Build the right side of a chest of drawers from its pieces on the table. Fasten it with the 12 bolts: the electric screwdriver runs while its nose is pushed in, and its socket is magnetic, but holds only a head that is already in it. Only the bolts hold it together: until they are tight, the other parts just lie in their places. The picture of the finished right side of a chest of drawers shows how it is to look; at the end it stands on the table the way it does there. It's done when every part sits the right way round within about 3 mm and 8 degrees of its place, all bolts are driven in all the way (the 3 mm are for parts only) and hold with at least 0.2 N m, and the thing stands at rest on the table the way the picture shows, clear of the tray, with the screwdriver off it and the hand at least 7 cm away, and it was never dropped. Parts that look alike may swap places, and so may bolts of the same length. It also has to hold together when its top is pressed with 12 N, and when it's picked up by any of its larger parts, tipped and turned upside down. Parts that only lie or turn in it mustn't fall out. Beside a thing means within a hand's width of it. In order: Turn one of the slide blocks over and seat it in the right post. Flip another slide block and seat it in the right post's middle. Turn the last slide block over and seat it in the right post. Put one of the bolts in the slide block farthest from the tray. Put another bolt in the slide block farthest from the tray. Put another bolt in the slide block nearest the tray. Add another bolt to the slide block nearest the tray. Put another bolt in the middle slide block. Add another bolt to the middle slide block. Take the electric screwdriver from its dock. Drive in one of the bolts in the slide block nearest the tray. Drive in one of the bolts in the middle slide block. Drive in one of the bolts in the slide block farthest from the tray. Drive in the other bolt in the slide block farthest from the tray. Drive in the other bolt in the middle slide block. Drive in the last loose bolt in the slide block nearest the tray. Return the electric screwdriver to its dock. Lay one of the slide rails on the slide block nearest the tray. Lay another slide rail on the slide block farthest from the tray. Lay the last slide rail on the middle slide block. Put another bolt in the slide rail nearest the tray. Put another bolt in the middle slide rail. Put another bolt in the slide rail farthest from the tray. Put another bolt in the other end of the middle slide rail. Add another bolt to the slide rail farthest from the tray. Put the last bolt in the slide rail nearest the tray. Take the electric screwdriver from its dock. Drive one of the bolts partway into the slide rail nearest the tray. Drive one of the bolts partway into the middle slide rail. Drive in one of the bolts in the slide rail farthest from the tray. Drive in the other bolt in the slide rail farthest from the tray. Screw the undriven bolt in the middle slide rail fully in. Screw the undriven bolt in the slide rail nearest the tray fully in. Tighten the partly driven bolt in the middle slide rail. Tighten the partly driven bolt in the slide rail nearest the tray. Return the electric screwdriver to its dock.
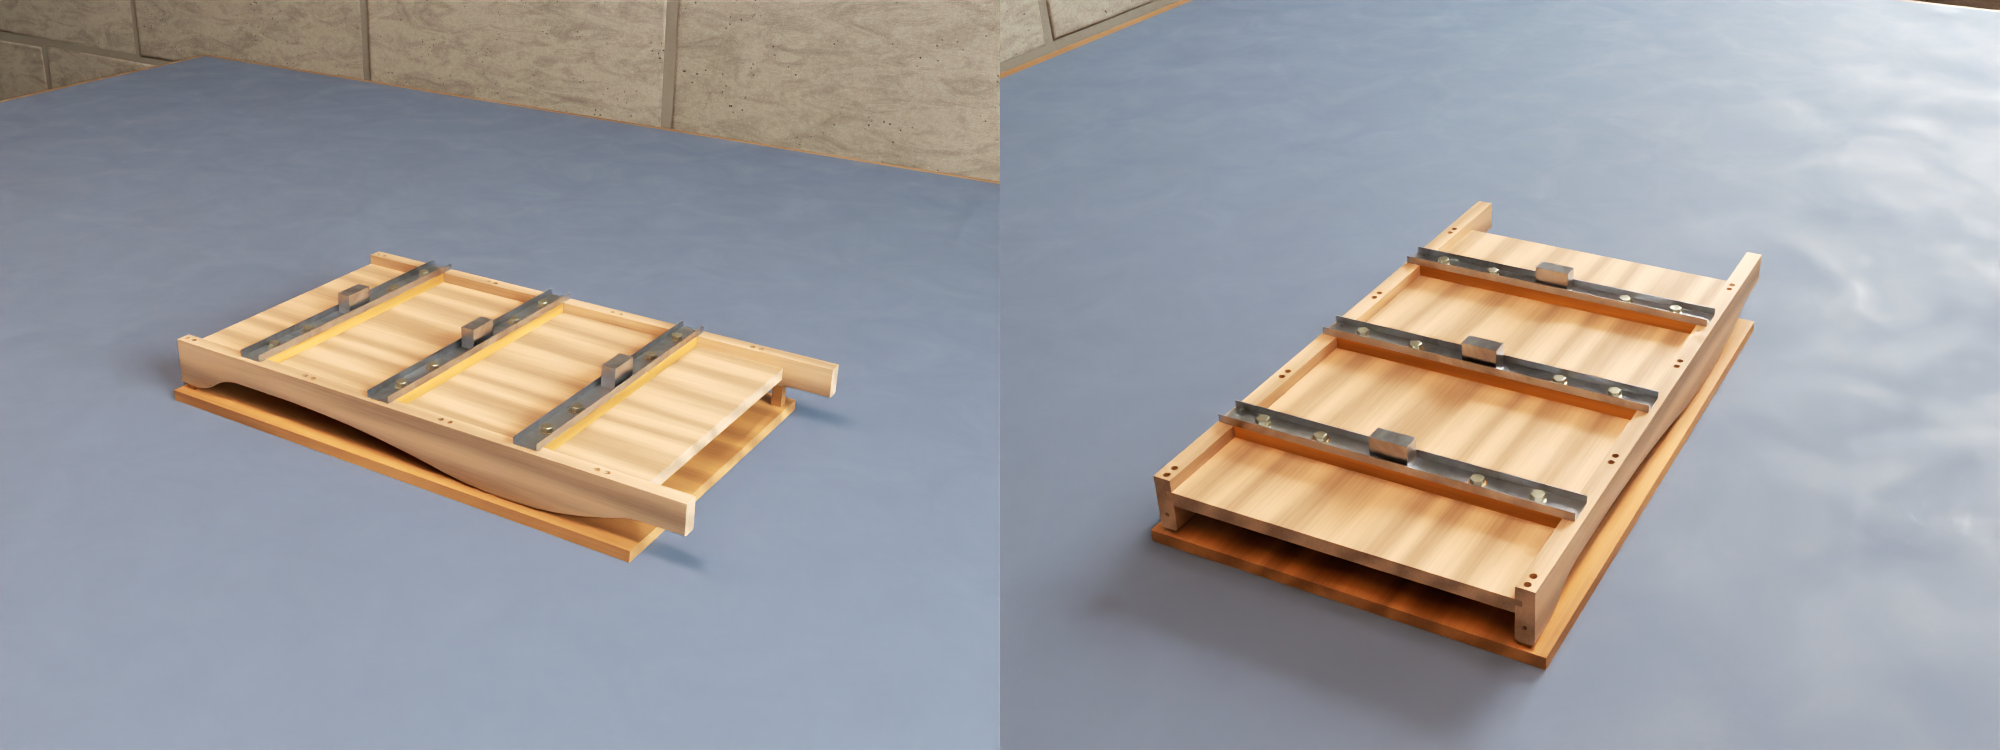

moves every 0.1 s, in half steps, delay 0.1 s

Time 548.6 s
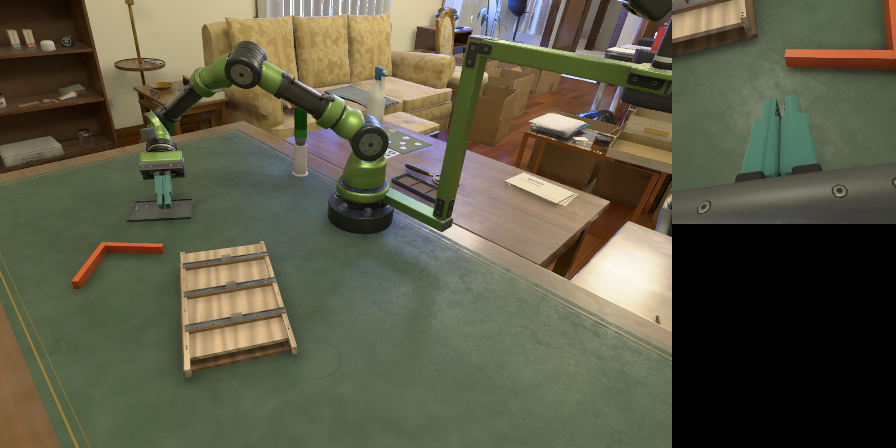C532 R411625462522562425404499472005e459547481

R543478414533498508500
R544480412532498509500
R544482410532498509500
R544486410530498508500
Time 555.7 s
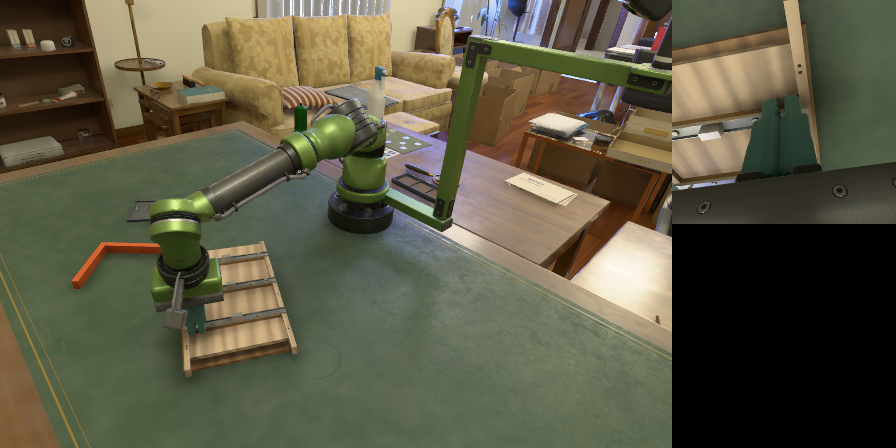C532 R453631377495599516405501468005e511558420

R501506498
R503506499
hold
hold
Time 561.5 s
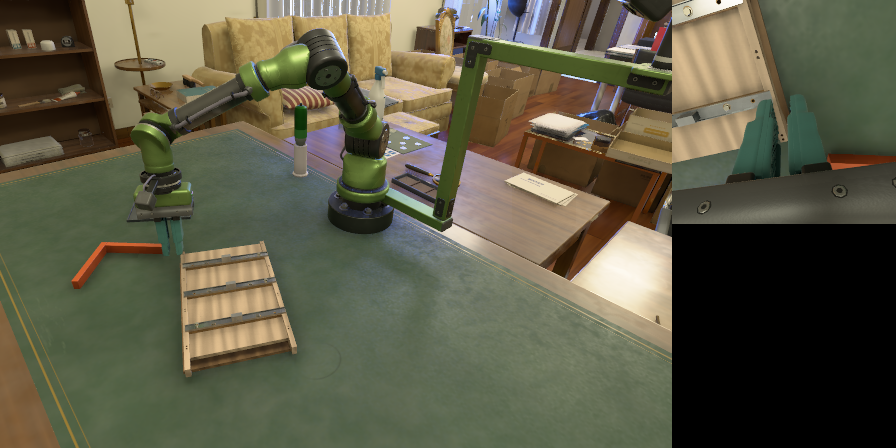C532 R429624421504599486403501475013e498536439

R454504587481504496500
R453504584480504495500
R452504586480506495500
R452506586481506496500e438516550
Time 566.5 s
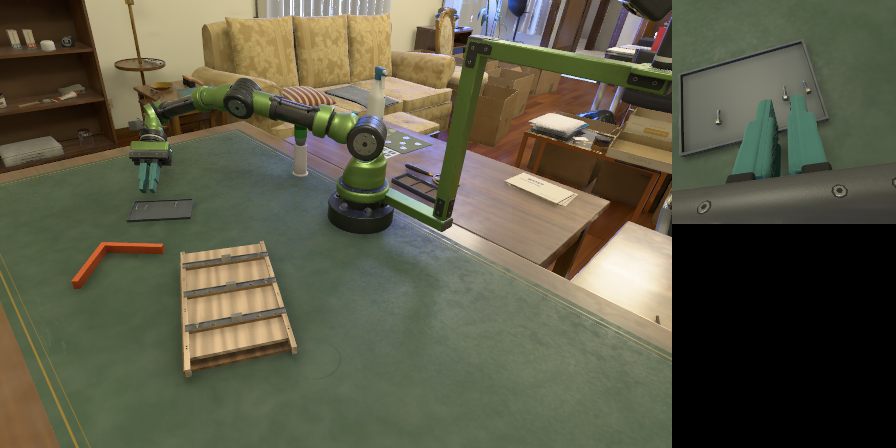C532 R387633493508560421401500490013e450574507

R503512472476500497500
R501514478483500497500
R501516487491500499500
R501514494
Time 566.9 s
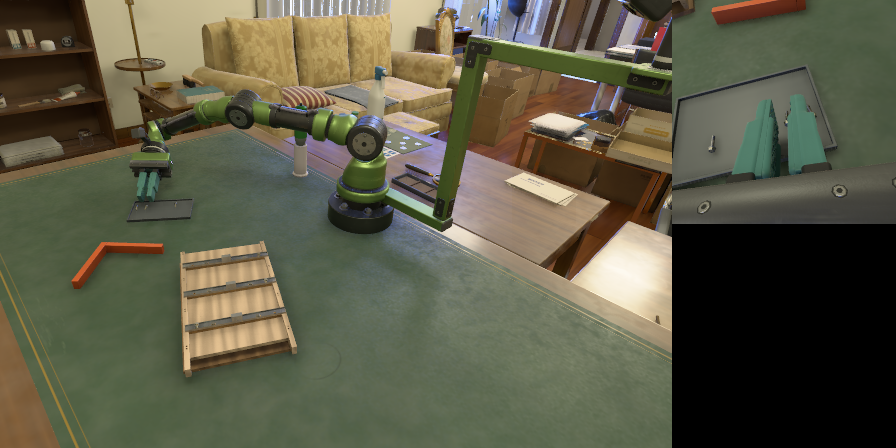C532 R388635487509545411401500490013e450582509

R499508497
hold
hold
hold
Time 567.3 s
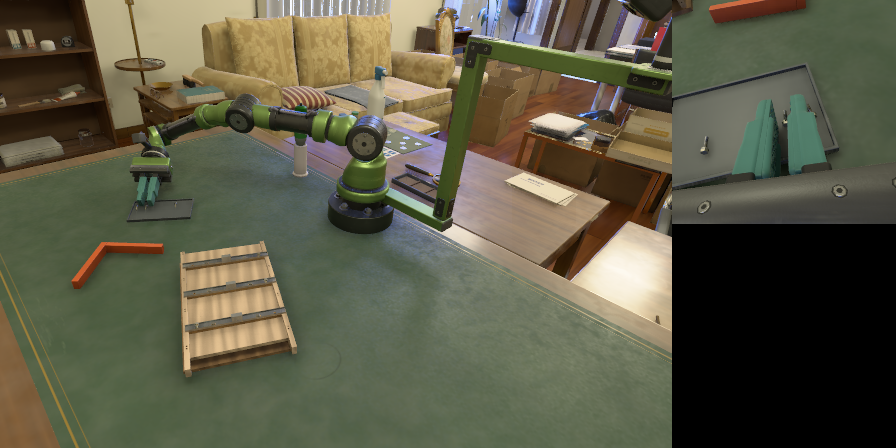C532 R388637486509544411401500490013e450583509

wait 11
R500500500498500499487
hold
hold
hold
hold
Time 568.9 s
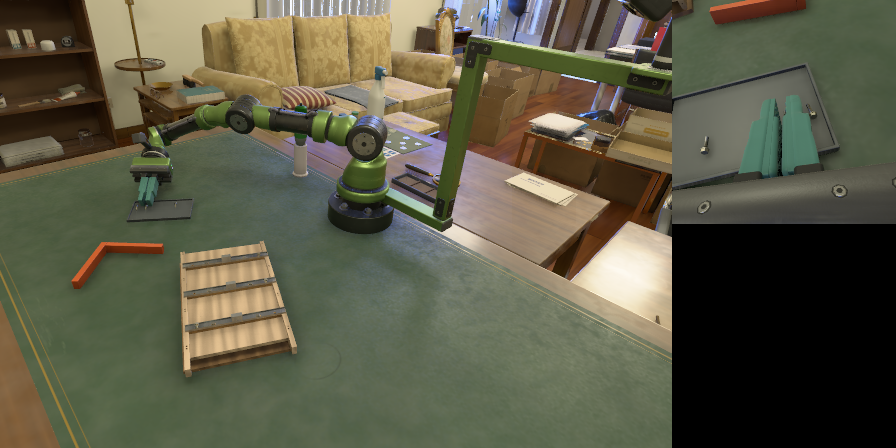C532 R388637486509543410401500490005e450584510

hold
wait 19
R501494498
R503484495502500501500
R511472481506500501500
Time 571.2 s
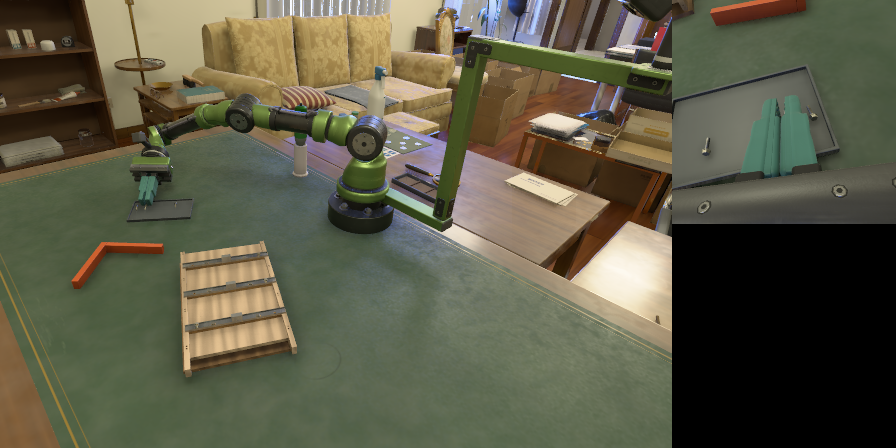C532 R388636486509543410401500490005e450583509

R524460463513498501500e504406442
R536456442524494503500
R544456429533492503500
R550460423536492502500
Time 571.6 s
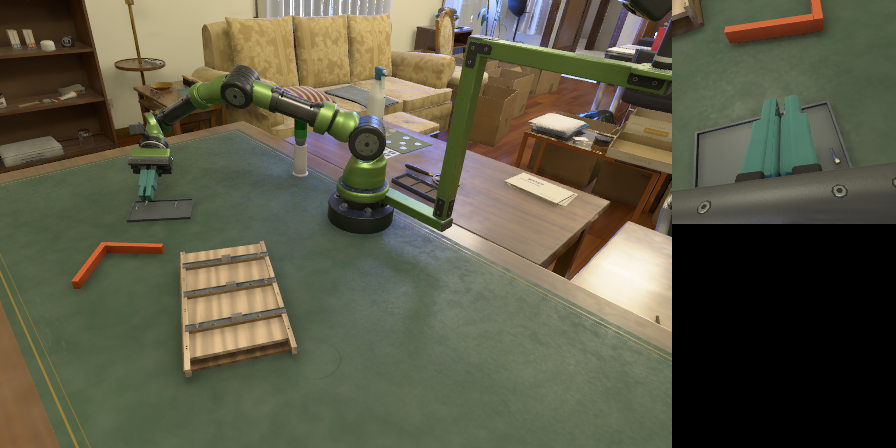C532 R394628476510555417401499488005e451564498

R554466420535494504500
R555472419536494505500
R554476416536492505500
R552480415536492505500
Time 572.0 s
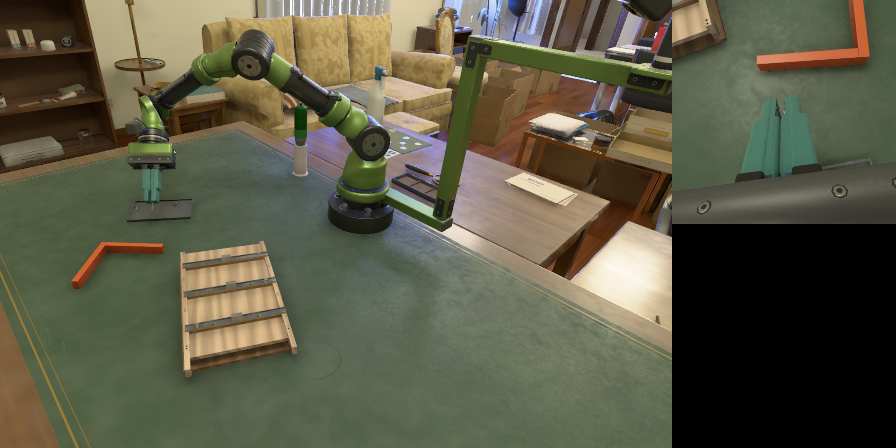C532 R406621458510576435401499483005e463542476

R552484415536492505500
R552488415535494507500
R554490416535494507500
R554492416535494507500e576488433
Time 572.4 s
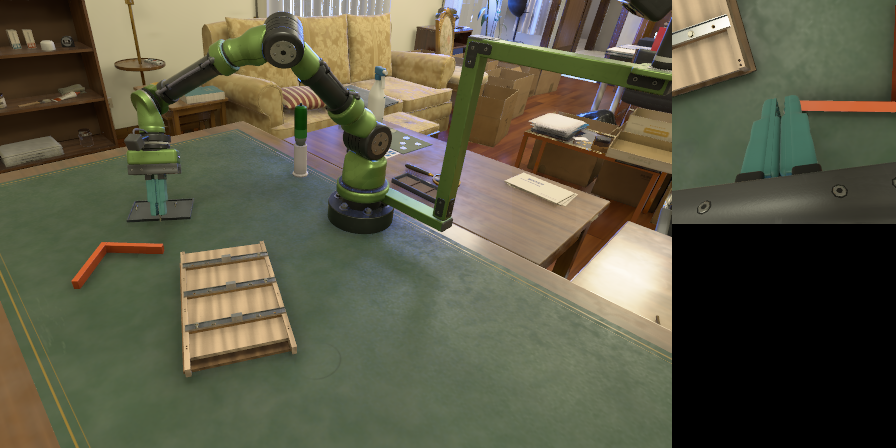C532 R418617440509591459402500478005e480532459

R554496416534494509500
R554502416534492509500
R557506415533492508500
R557508415533494508500
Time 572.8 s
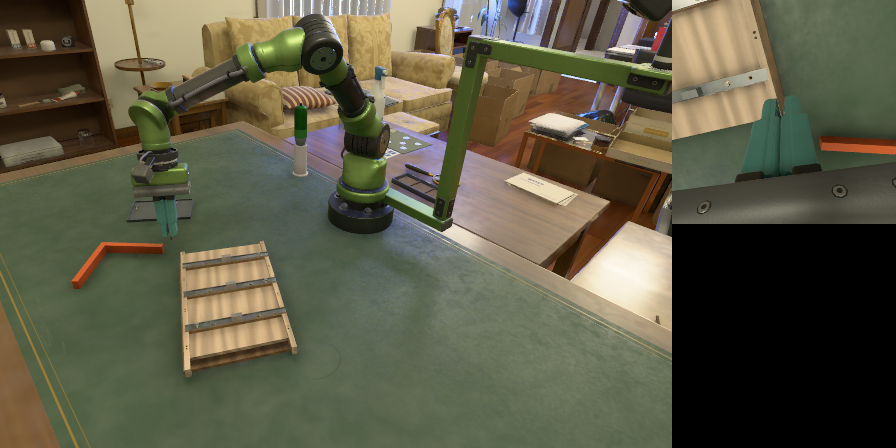C532 R430617421505599485404500473005e496531445

R553510418533494510500
R552516419531494511500
R547518428525496508500
R535516449518496506500
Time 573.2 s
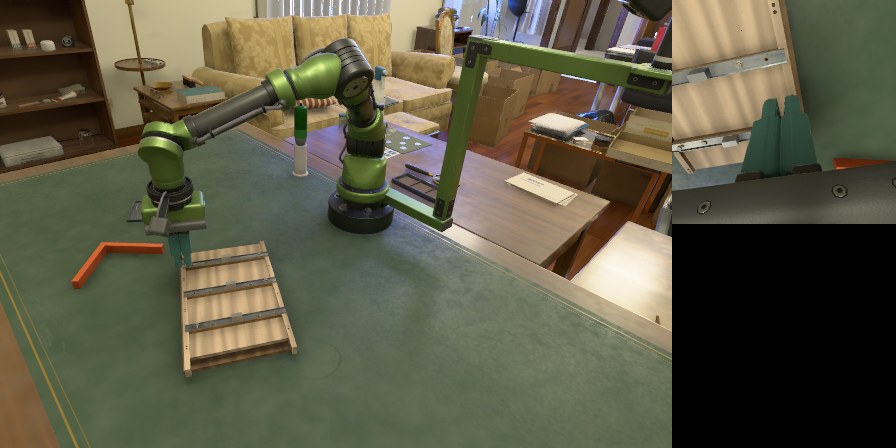C532 R441620403497600509405500469005e508538433

R521510468508498502500
R511506485
R505502496500500500500
hold
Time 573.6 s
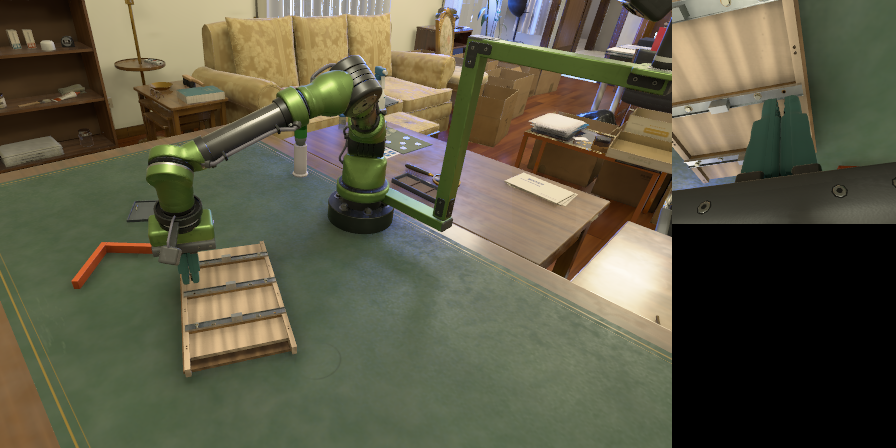C532 R446622397495599515405500468005e512543428

hold
hold
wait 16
R500506500
R498516499
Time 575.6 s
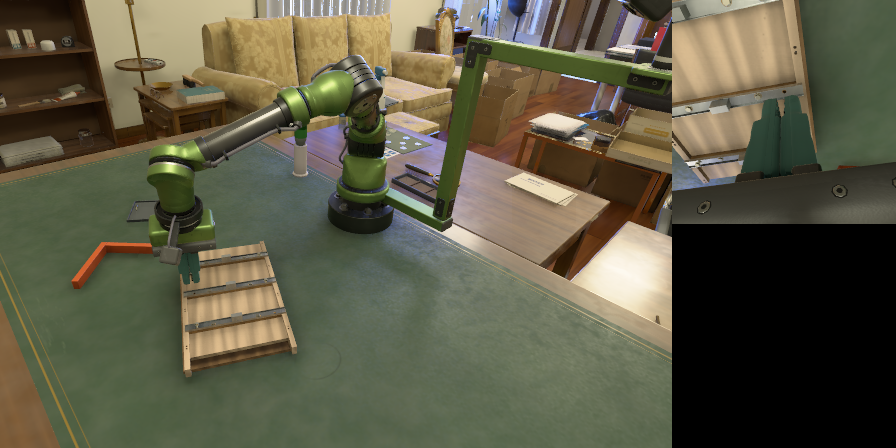C532 R446622397495599515405500468005e512543428

R499524502
R499530502
R500528500
R500518500
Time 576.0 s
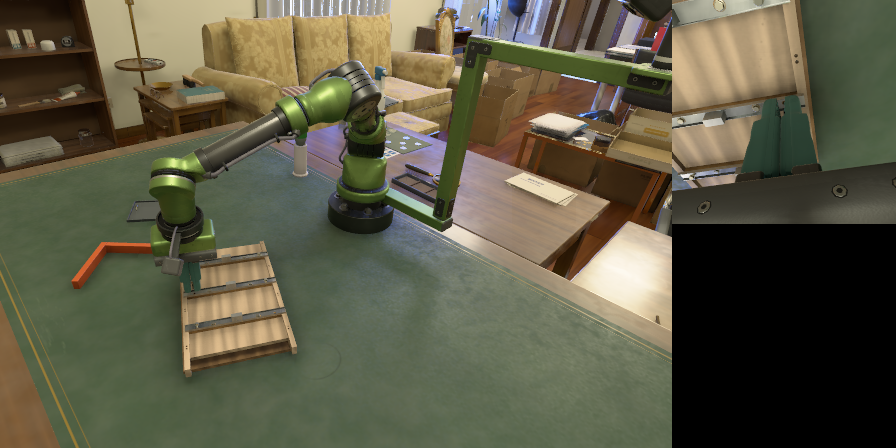C532 R445626397495599515405500468005e512545427

R500508500
R499504502e503508495
R499504502
hold
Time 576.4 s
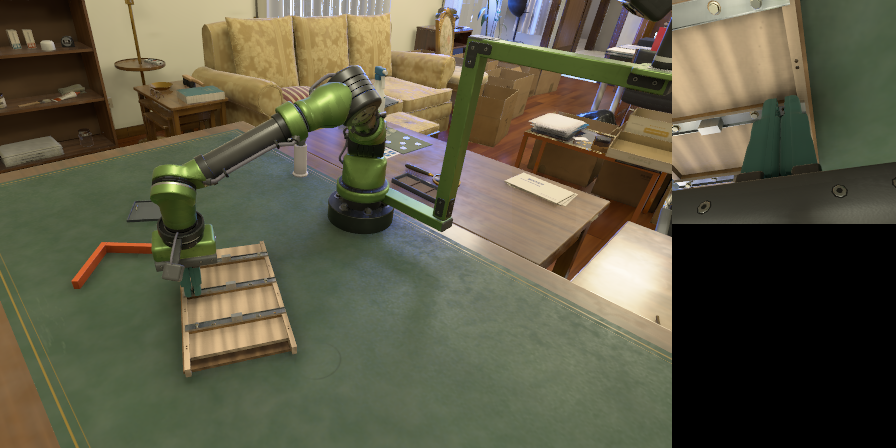C532 R445629397495599515405500468005e512546425

R501502498
R502504497
hold
R503504499
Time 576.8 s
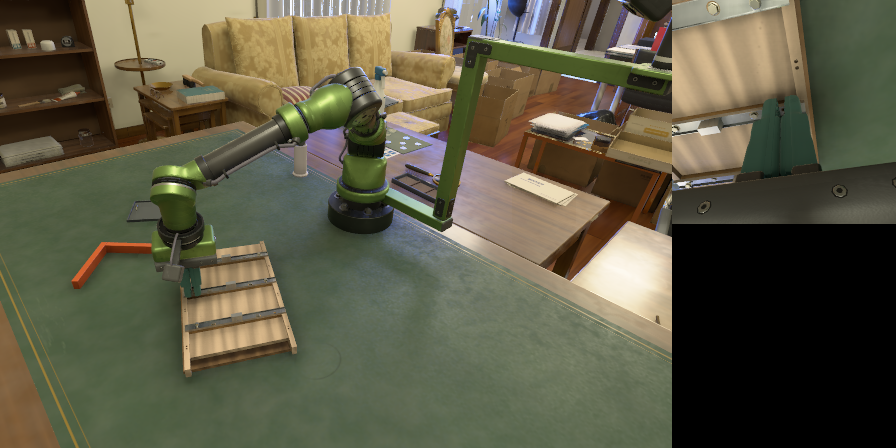C532 R445629397495599515405500468005e512547425

hold
R502504501
hold
R500506500
hold
R502508501
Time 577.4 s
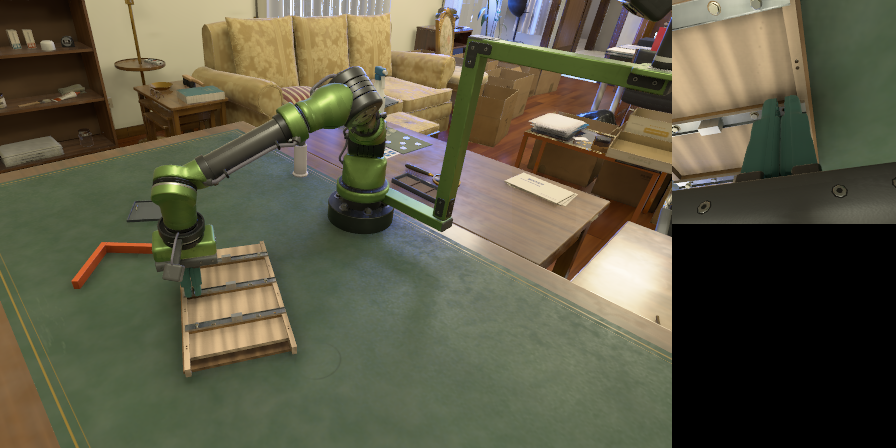C532 R445629397495599515405500468005e512547425

hold
hold
hold
hold
hold
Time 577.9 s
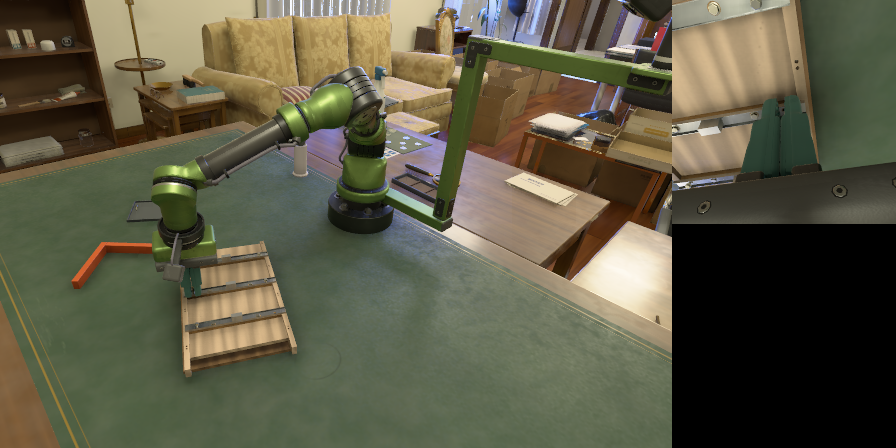C532 R445629397495599515405500468005e512547425

hold
hold
hold
hold
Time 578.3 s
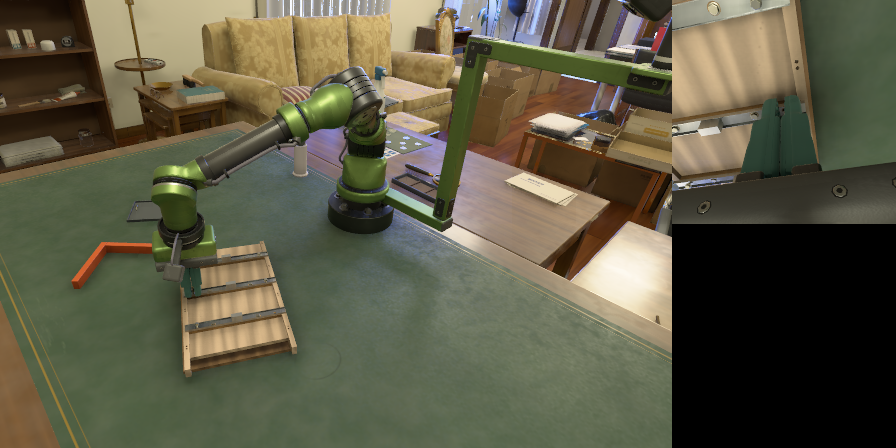C532 R445629397495599515405500468005e512547425

R503506499
R503502499
R502500501
R501502503
hold
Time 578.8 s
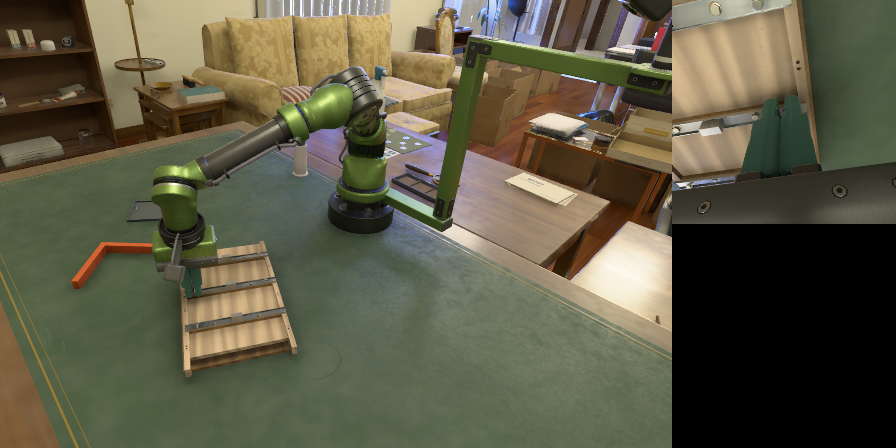C532 R446629397495599515405500468005e512547425

R502502501
hold
R503502499
R501502498
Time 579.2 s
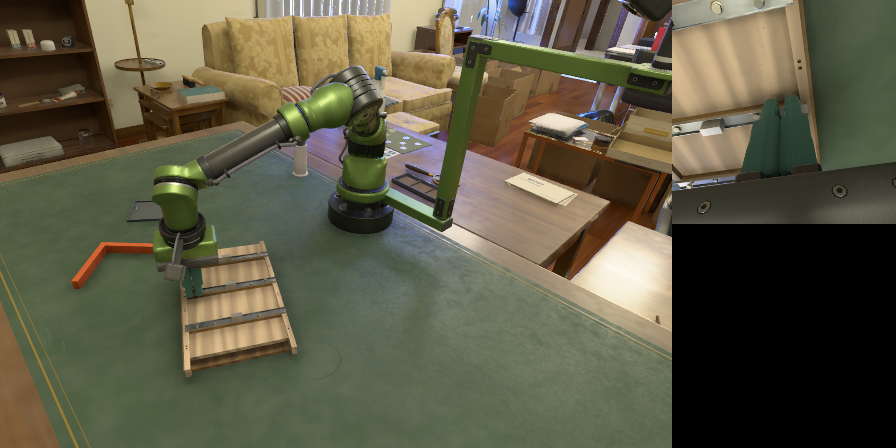C532 R446629398495599515405500468005e512546425

R500502496
R498500496
R497500498
R496500500
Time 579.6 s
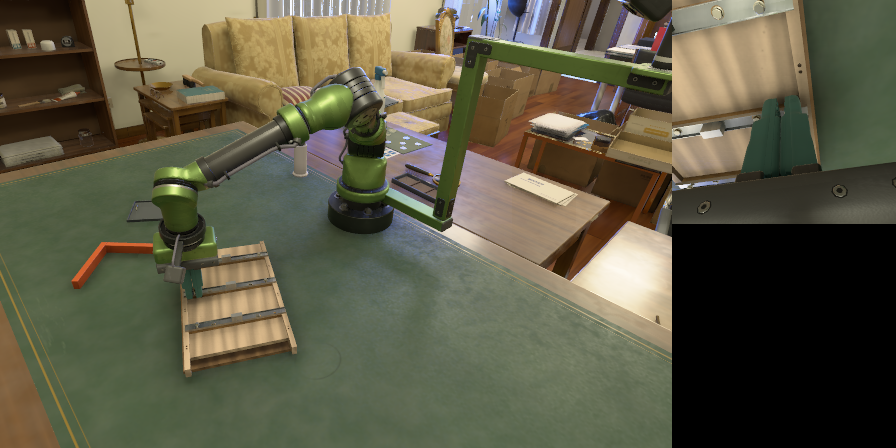C532 R446630397495599515405500468005e512547425

R496500502
hold
R498500503
R500500504
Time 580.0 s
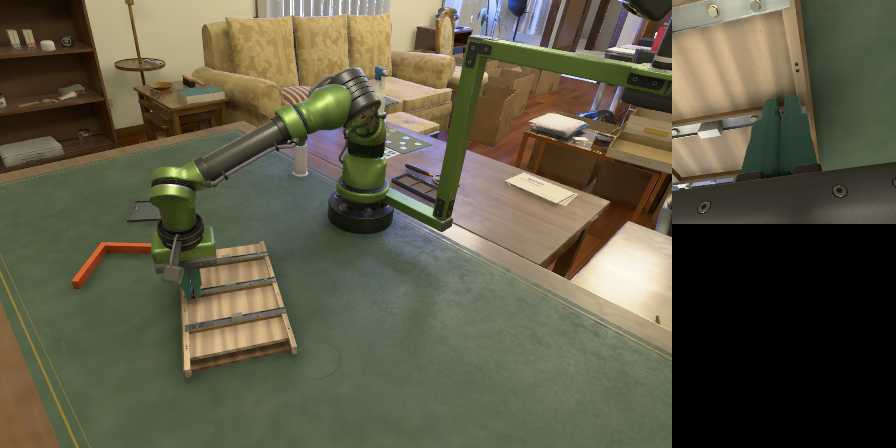C532 R445630397495599515405500468005e512547425

R502498504
R502500501
R501502498
hold
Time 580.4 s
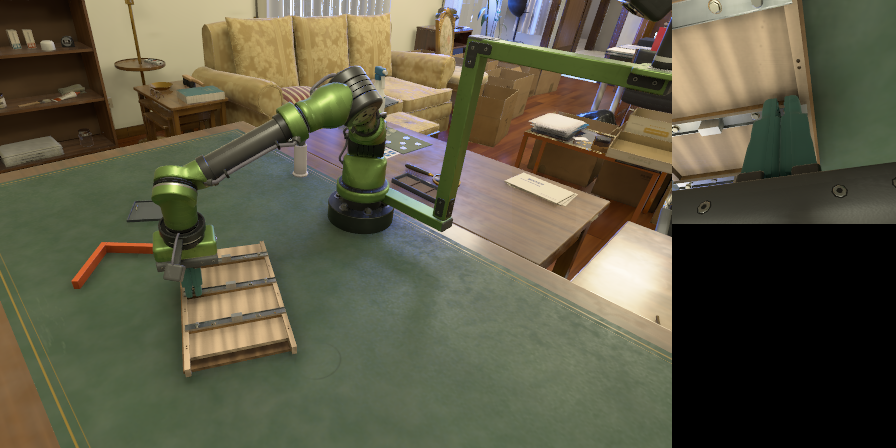C532 R446630398495599515405500468005e512547425

hold
hold
hold
hold
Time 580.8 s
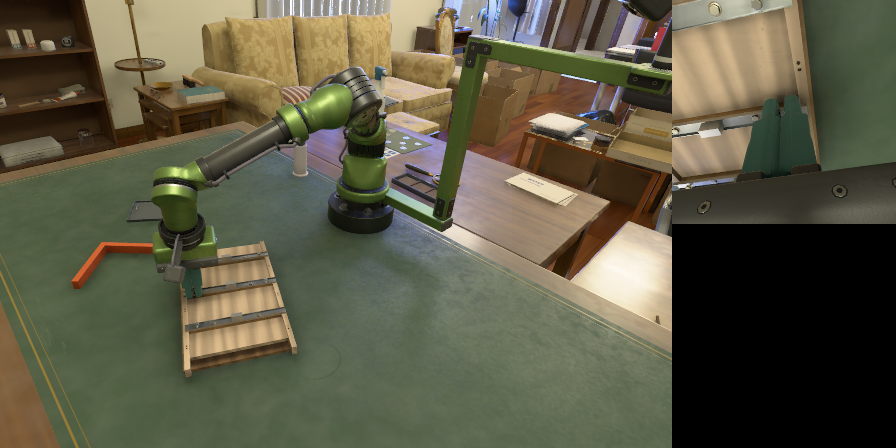C532 R446630397495599515405500468005e512547425

hold
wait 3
R500502500
R501504498
R501506498
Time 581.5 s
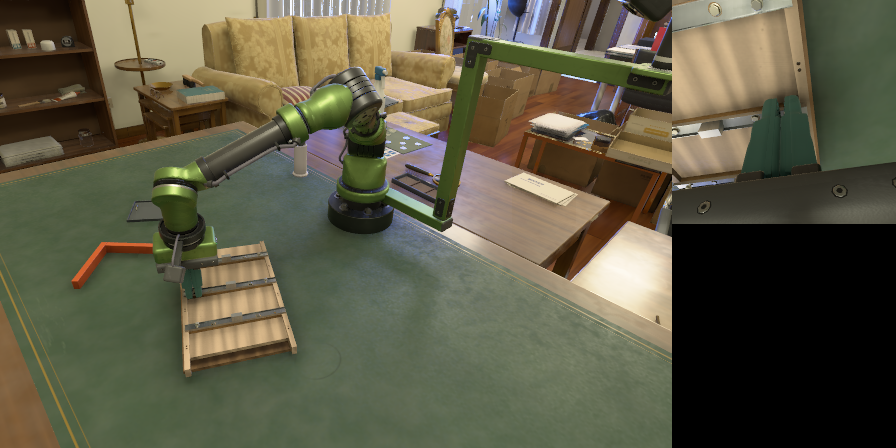C532 R446630397495599515405500468005e512547425

R500504496
R500504496
R501506498
R502506501
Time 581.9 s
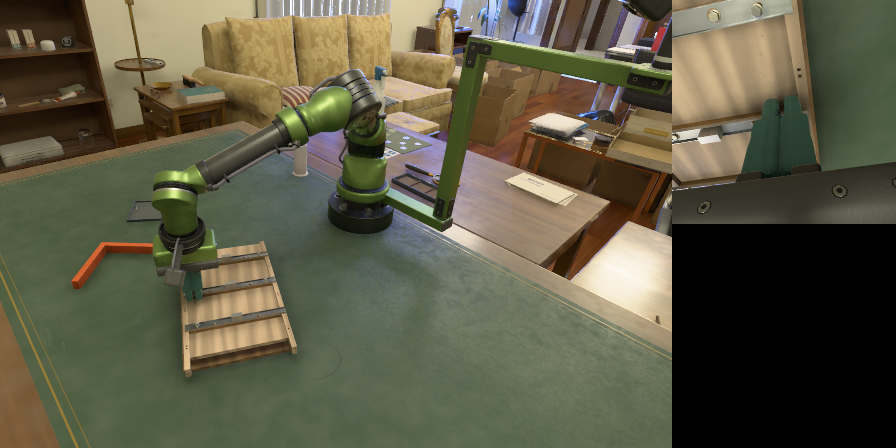C532 R446631397495599515405500468005e512548425

hold
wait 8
R499506502503500499500
hold
R501506505504500500500
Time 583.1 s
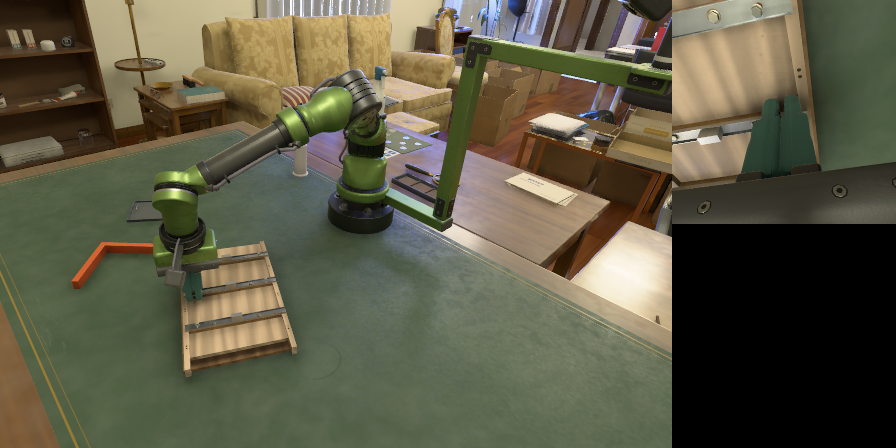C532 R446631397495599516405500468005e512548424

hold
R498504503503500502500
hold
R501504503
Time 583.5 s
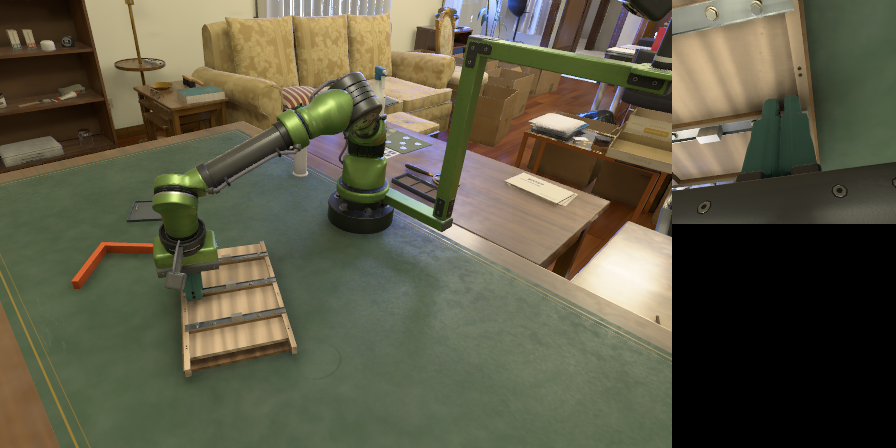C532 R446631397494598518405500467005e512549424

hold
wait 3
R499502502
hold
hold
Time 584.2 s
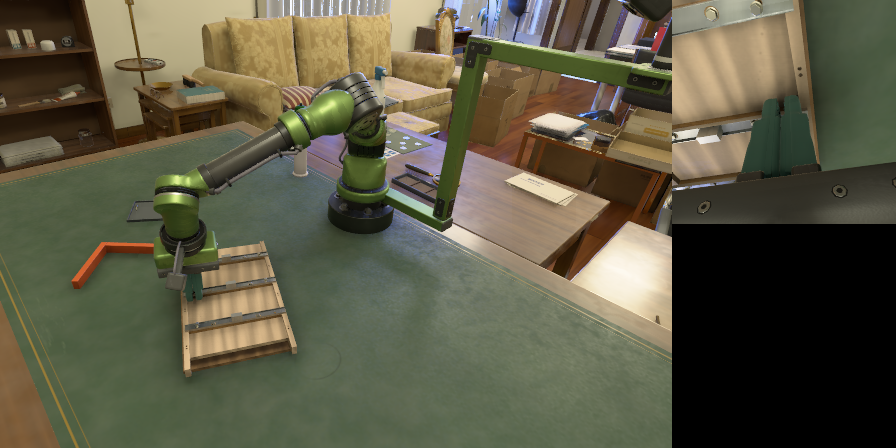C532 R446631397494598518405500467005e513549424

hold
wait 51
R500500500500500500514
R500500500500500500505
hold
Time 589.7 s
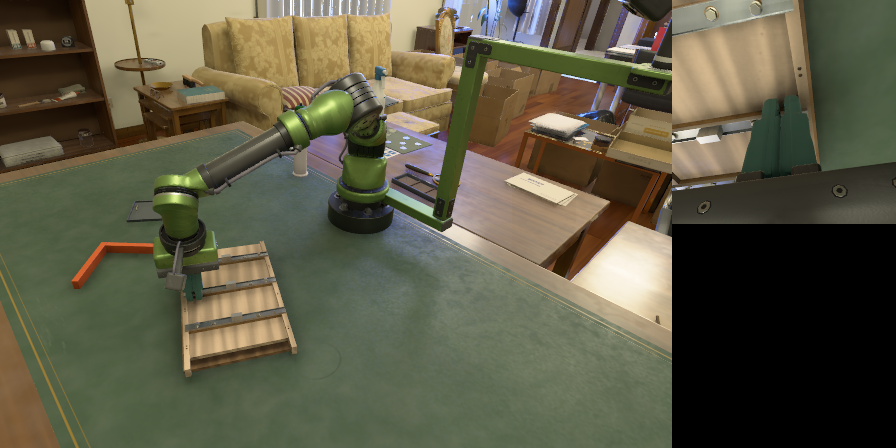C532 R446631397494598518405500467005e512549424

hold
R500498500
R500492500
R498484508
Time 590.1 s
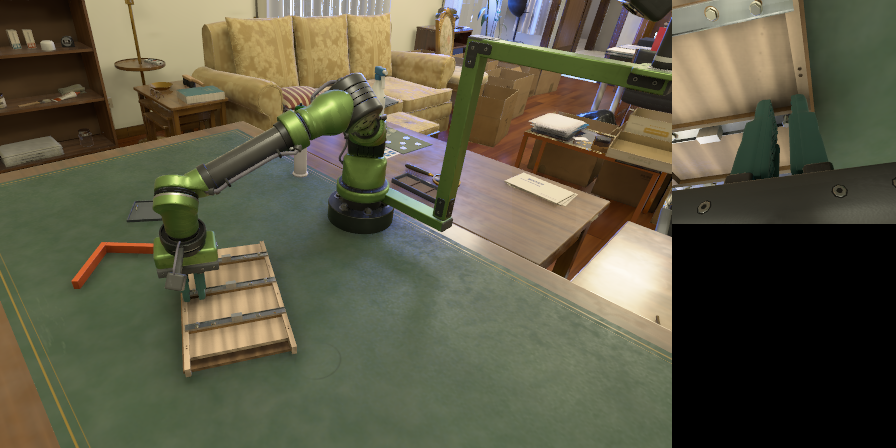C532 R446631397494598518405500468009e512549424

R493478519498502499500
R485476538490502497500
R476478560482502494500
R471484573477502491504
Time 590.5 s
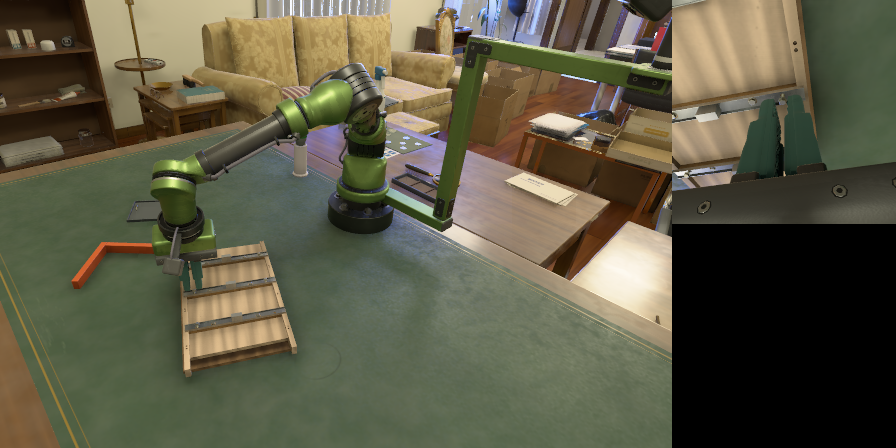C532 R445628400494598517405500468009e512544427

R467490580473502491500
R468494583471502490500
R468496583471502490500
R465498584470504492500
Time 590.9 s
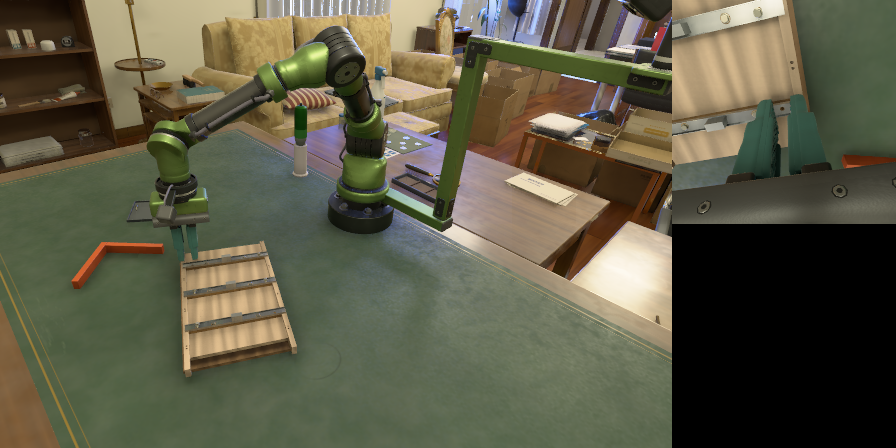C532 R437625419502600495405500470013e504533439

R467500585470504492500
R467502585470502492500
R466502582468502491500
R465504584468504491500
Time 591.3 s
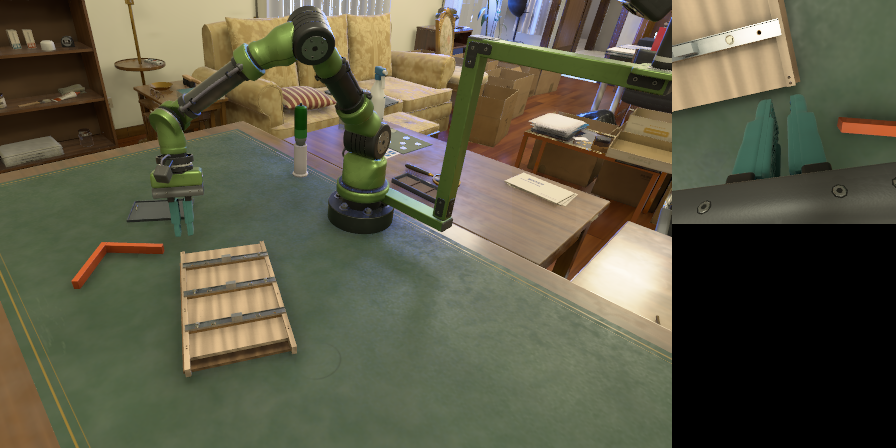C532 R429624438508596472404500472013e491528453

R467506585470504492500
R467506585470502492500
R466506586470502492500
R466506586470502492500
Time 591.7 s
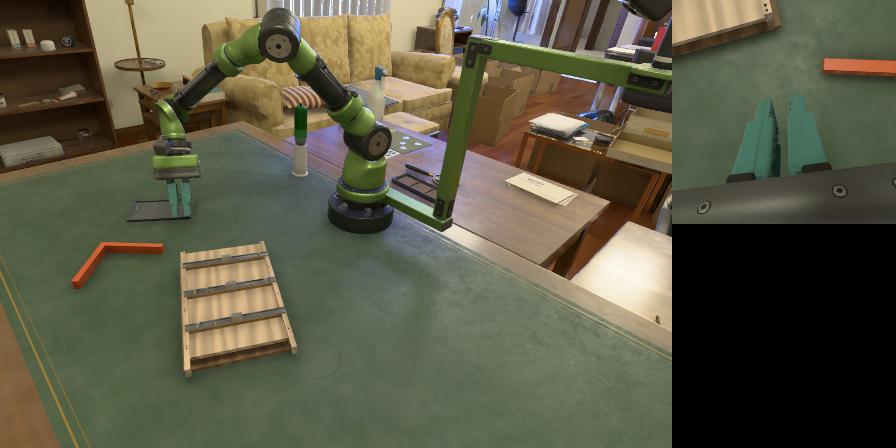C532 R422625456513586450403500474013e476532467

R467508585470502492500
R467510585469504493500
R466510586469504493500
R464510588469504493500
